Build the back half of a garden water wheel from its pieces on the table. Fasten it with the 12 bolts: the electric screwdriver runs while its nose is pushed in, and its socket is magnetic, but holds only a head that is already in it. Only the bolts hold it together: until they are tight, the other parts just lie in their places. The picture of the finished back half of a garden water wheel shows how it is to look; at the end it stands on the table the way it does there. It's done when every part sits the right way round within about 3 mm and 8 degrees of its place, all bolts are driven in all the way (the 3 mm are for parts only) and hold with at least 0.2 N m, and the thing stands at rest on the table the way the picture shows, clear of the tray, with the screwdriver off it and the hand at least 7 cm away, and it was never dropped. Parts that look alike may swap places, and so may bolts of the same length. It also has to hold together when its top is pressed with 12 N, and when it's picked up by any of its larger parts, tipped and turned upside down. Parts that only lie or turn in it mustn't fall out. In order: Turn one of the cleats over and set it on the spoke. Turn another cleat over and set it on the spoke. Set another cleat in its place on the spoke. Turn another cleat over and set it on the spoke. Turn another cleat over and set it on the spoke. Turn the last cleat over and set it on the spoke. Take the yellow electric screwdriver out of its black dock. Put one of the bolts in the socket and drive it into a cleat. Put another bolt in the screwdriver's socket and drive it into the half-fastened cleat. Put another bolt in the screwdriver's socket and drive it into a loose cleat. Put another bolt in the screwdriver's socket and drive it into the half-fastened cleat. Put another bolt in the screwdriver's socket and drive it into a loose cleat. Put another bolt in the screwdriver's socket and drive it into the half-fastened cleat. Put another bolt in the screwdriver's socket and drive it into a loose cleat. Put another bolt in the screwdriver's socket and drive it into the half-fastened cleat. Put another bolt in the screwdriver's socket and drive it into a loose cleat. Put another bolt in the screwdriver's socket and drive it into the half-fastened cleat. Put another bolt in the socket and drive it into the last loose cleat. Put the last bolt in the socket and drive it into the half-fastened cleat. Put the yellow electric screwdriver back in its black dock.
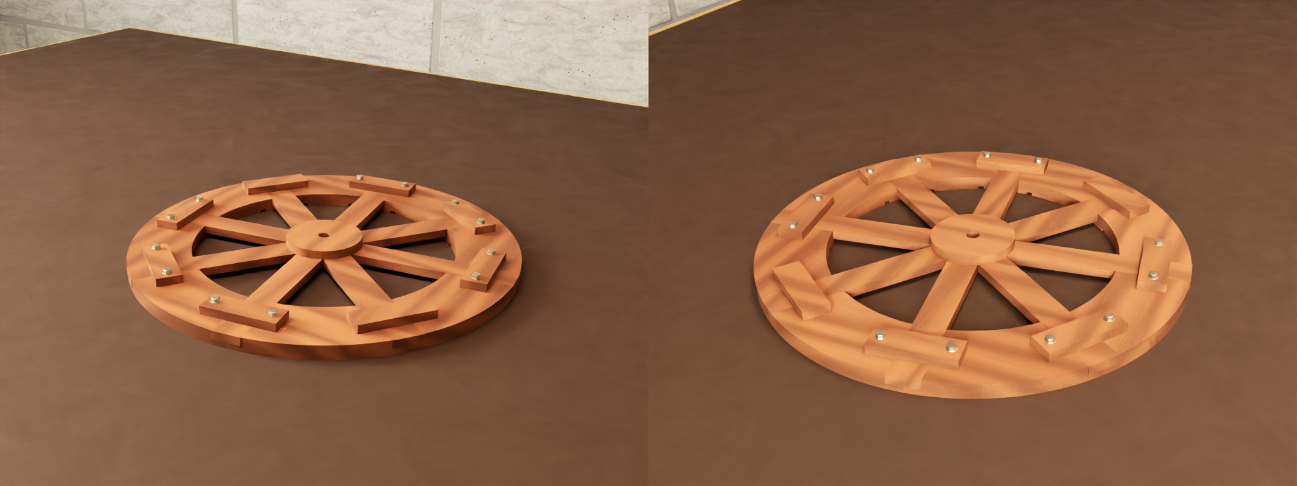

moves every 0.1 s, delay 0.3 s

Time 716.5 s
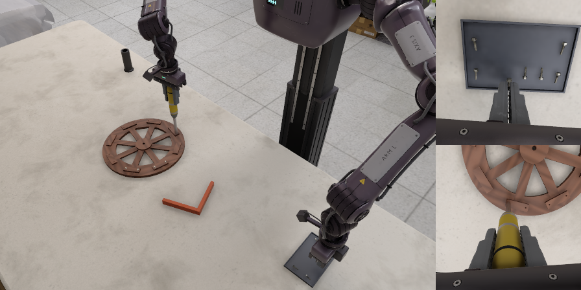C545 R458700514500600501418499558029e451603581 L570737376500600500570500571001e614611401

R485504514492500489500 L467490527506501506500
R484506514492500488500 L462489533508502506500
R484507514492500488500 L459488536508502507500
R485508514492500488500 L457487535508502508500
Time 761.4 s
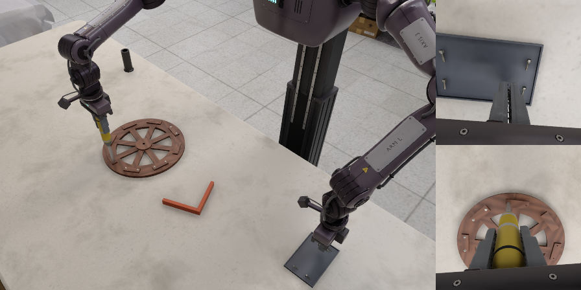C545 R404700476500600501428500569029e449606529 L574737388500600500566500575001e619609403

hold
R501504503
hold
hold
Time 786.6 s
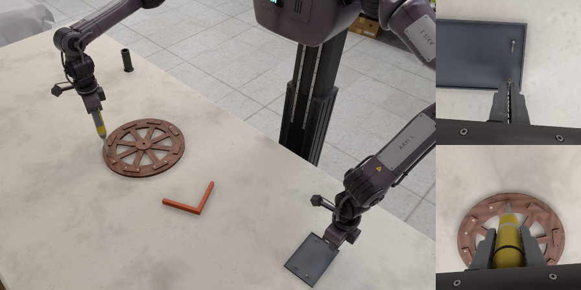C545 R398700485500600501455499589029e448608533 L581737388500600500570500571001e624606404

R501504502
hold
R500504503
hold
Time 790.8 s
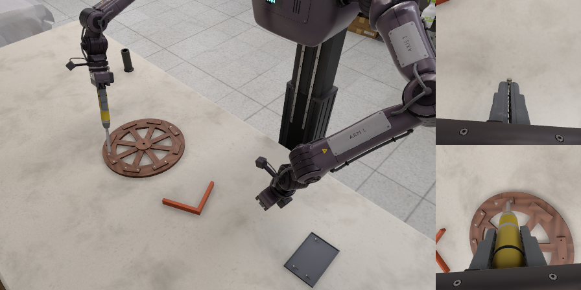C545 R401699503503590456453540579029e452607580 L528726424471590532576501565001e605615402

R548479484501492499500 L455495531507501508500
R548481485501492499500 L455497531507501509500
R546483485500492499500 L455499531508502509500
R546485485500492499500 L453501531508502509500
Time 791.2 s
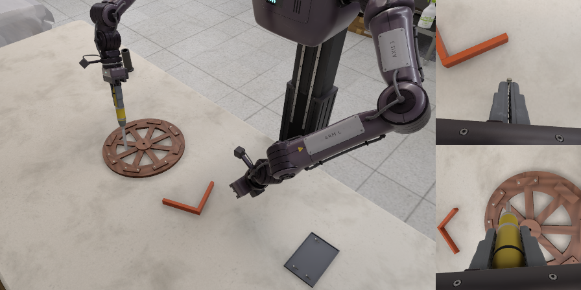C545 R417691497507590457446540574029e453604584 L510724435463582543578502563001e596620404

R545486484500491499500e497501493 L452502530507501509500
R544488483500492498500 L453502529507501509500
R539491484500493498500 L457502527507501509500
R533495487500494499500 L464502525506500507500
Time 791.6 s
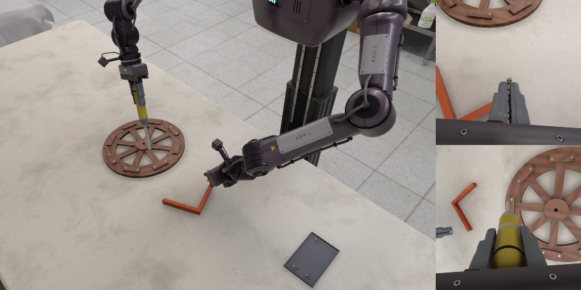C545 R440684489514591460437539567029e454602585 L486724451453570554579505561001e578630413

R521501491 L475501518504500505500
R512506494499499500500 L486500511502500503500
R507506496 L495500505501500502500
R504503498
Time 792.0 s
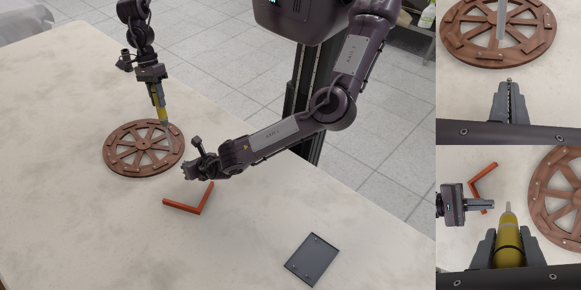C545 R455681483520590462432540561029e453605582 L468725462447558561579508561001e564635425

R502500499
R502499500
hold
hold
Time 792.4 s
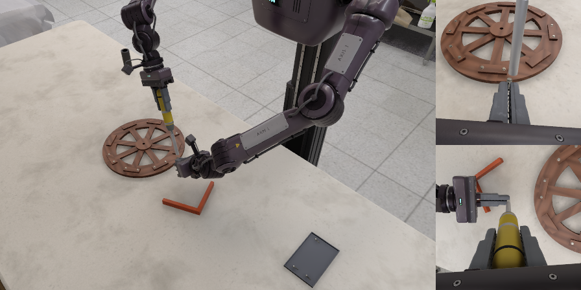C545 R457684482520590461431541560029e453607581 L465725464445556562579509561001e563636427

hold
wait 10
R501500499
R500501498
R501501498
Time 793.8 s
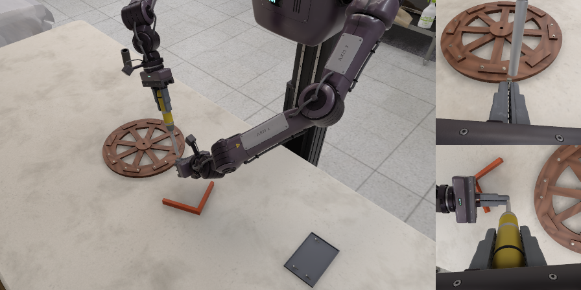C545 R457684482520590461431541560029e453607581 L465725464445556562579509561001e563636427

R502501498500499500500
R502501498498491504500
R502500499496481509500
R502499500493471513500
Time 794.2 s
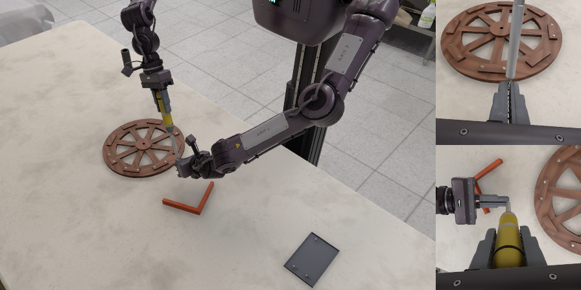C545 R457685481520590462431541560029e452608580 L465725464445556562579509561001e563636427

R502499501492462517500
R502499500491458519500e496496496
R502499500491458519500
R502499500492464516500
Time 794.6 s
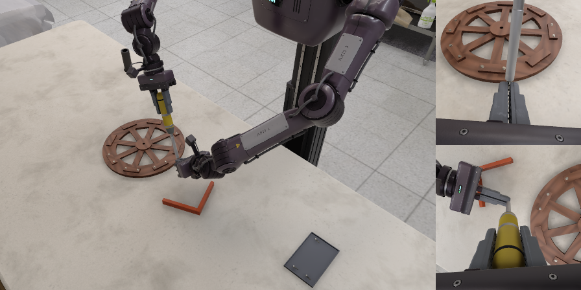C545 R457686480519590461407529521029e452607580 L465725464446556562579509561001e563636427

R502499501494473513500
R502499501500498502500
R501499501506526489500
R501500500509540482500
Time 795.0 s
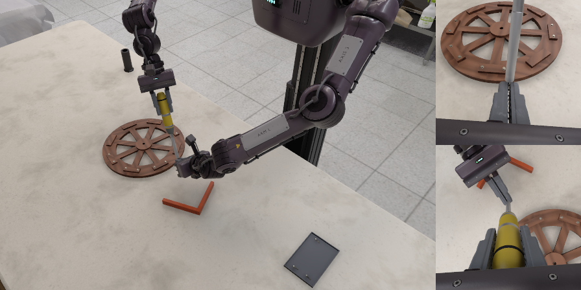C545 R457686480519590461406505467029e451605580 L465725464445556562579509561001e563636426

R501500500510544481500
R501499500510545481500
R501499500510545481500e500503497
R502499500508538484500
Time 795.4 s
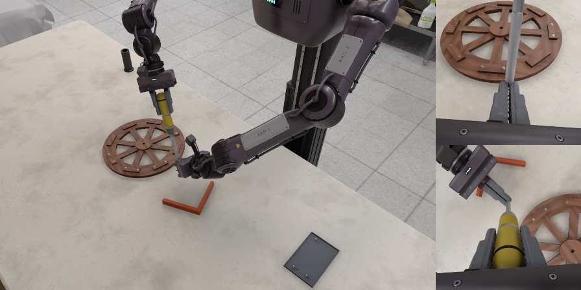C545 R457686480519590461404525510029e452607579 L465725464446556562579509561001e563636426

R502499501506528488500
R502499501504516493500
hold
hold
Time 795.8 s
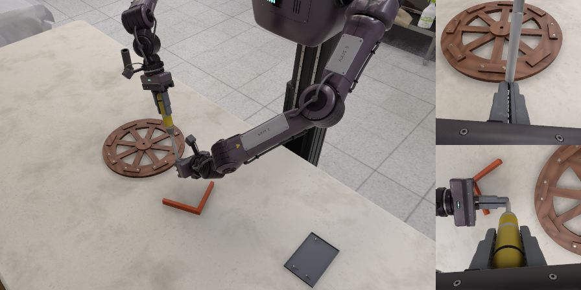C545 R457686480519590461440542568029e452608580 L465725464446556562579509561001e563636427

hold
hold
R502499500499497501500
R502499500498490504500
R502498500496481508500
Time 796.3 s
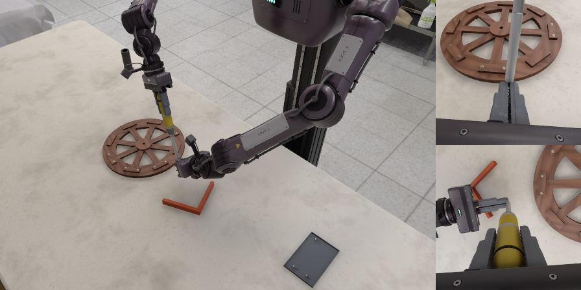C545 R457686480519590462444542572029e452608579 L465725464446556562579509561001e563636427

R502498500494471512500
R502498500493465515500
R502498500492463516500
R502498500493468514500
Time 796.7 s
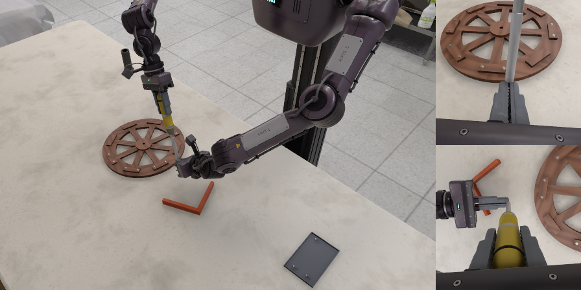C545 R457686480519590461427539556029e452608579 L465725464446556562579509561001e563636427

R502498500496482508500
R502498500499494502500
hold
hold
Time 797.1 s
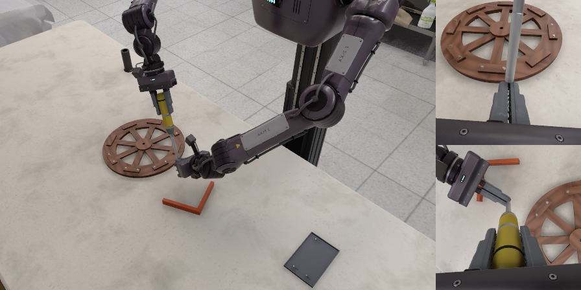C545 R457686480519590461404524510029e452607579 L465725464445556562579509561001e563636427

hold
hold
hold
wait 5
L502499500500500500514
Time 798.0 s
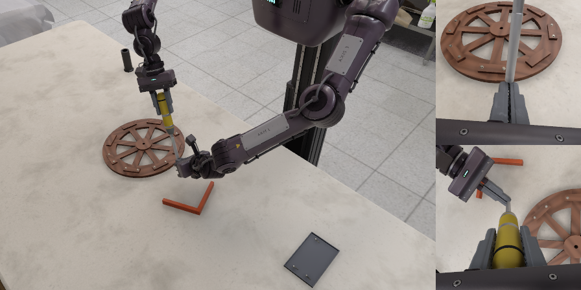C545 R457686480519590461403524508029e452607579 L465725464446556563579509561001e563636427

L502499500500500500509
hold
L501499500
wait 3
R501497501 L504498499
R500494503 L506497497
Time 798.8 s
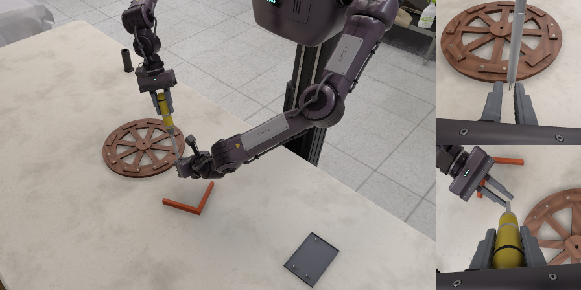C545 R457686480520590462403524508029e452607579 L465725464446556562579509561010e563636427

R498491510501502500500 L512496491499500499500
R495490519503505500500 L519494484497500498500e513491482
R491493530507509500500 L528492478496499496500
R489497541509513500500 L537492474494499494500
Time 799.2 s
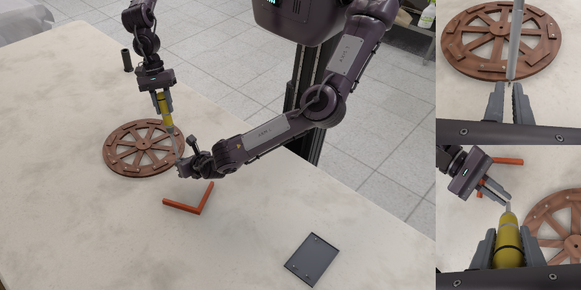C545 R457685481519590462403524508029e452606581 L466725463446556562579509561010e565635424

R487501547510516500500 L543494473493499492500
R487502551511516501500 L546495473492499491500
R486502552511516501500 L548498473492499491500
R485503551510517502500 L548500474492499491500
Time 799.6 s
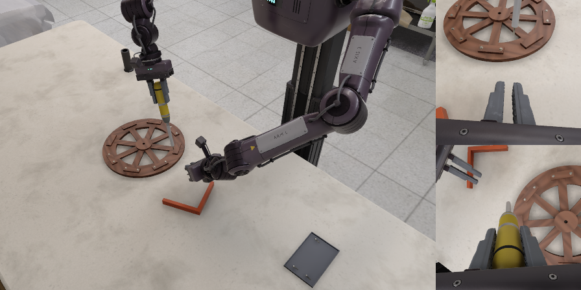C545 R452683496514594469406522526029e455598590 L479722453450565557579508561010e578629413

R486505550510517502500 L548501473492499491500e525481486
R486507547509516503500 L547502472492499491500
R489509539508514503500 L546503471492499491500
R493510529506510502500 L546504473491499491500
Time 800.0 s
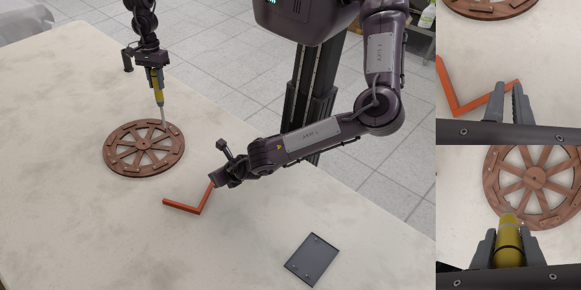C545 R445685518505598482416514552029e460589598 L500721441458578547578504562010e592622405

R496508516503506501500 L547505472491499491500
R498506507 L548506471492499491500
R501503501 L548507471492498492500
L549508471491498492500e518487498
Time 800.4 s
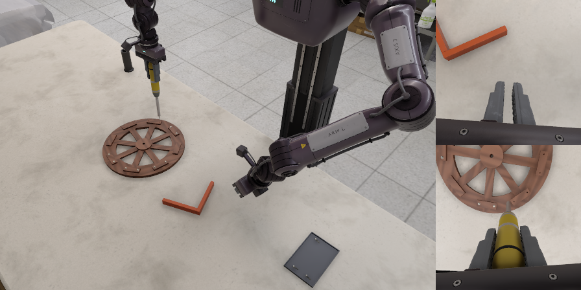C545 R440690534500600492427505568029e462585601 L520723429469588535577502563010e604615402

R502498500 L548509472491498491500
L547509473491498491500
L547511475491499492500
L546511474491499492500
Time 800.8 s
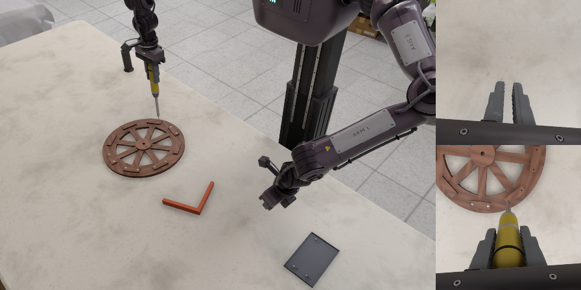C545 R440692534499600492428505569029e462586601 L541726415480596522576501565010e613610401

L545512475491498492500
L541513477492498493500
L532514482494499495500
L522513488496499496500
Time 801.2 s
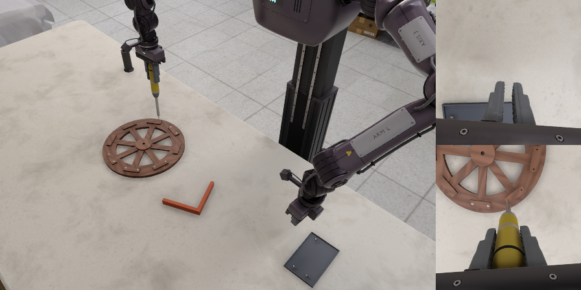C545 R440692534499600492428505569029e462586601 L561731404492599509574500567010e620608403

L512510494
L504506498
L501503500499500500500
hold
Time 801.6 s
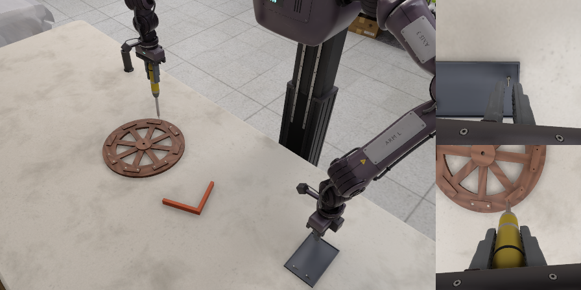C545 R440691534499600492428505569029e462586601 L574737397500600501573500569010e621609403

hold
hold
hold
hold
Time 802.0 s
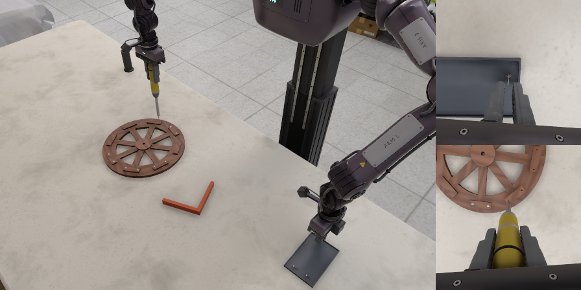C545 R440692534499600492428505569029e462586601 L574738396500600500573500569010e620610403

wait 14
R500501499501500500500 L500503500
R500505498 L499506499
R500506497502500500500 L499506499
R501506498 L500505500e493502498
R501504498501500500500 L501505500
